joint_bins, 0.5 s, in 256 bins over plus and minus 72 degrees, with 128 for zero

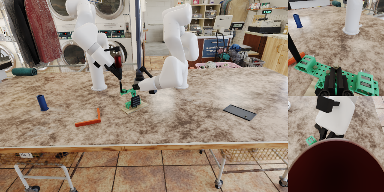R joints 22 -18 -6 141 48 54 80, 419 -105 251, 3 66 -75, 100 -4 0, 30. L joints -132 -25 147 124 76 91 -149, 380 -3 142, -47 -81 -34, -86 50 0, 3. Camera 1271 55 525, -89 -2 -45, 0 100 -3

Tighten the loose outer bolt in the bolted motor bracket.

128 128 128 129 129 127 127 0 128 128 128 128 128 128 128 0
